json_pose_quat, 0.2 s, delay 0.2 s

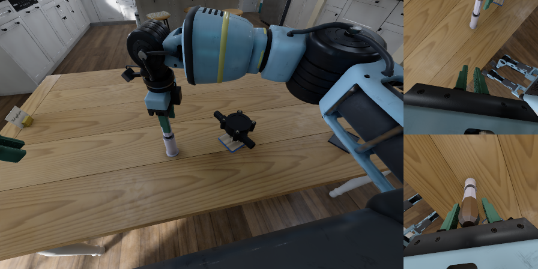R 541 14 930, 1 1 -100, 96 -29 1, 51. L 404 254 1050, 21 -37 -91, -87 -50 0, 15. Base. Head -12 50. Camera 207 -16 1252, 63 -13 -77, -21 -98 0
{"right": {"position": [0.541, 0.014, 0.930], "rotation": [0.001, 0.804, 0.595, 0.005], "gripper": 0.051}, "left": {"position": [0.404, 0.254, 1.050], "rotation": [0.110, 0.846, -0.487, 0.187], "gripper": 0.015}, "base": [0.000, 0.000, 0.000], "head": [-0.207, 0.875]}

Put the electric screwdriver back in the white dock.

{"right": {"position": [0.533, -0.017, 0.939], "rotation": [0.001, 0.804, 0.594, 0.004]}, "left": {"position": [0.403, 0.254, 1.050]}}
